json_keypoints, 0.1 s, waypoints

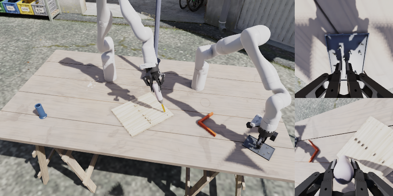R 367 58 208, 34 28 -90, -6 -95 -31, 35. L 544 656 35, 5 7 -100, -83 56 0, 8. Camera 1323 159 1017, -72 -12 -68, -16 99 0
{"right": {"points": [325.9, 24.5, 315.4, 368.9, 83.8, 216.3, 365.7, 31.5, 199.0]}, "left": {"points": [538.1, 647.4, 155.0, 532.6, 663.4, 35.4, 555.8, 647.7, 35.5]}}

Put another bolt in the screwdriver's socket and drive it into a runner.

{"right": {"points": [326.9, 24.2, 311.8, 369.8, 79.3, 211.6, 367.2, 36.3, 197.2]}, "left": {"points": [537.5, 645.0, 146.8, 531.4, 661.2, 27.2, 555.4, 644.9, 27.3]}}
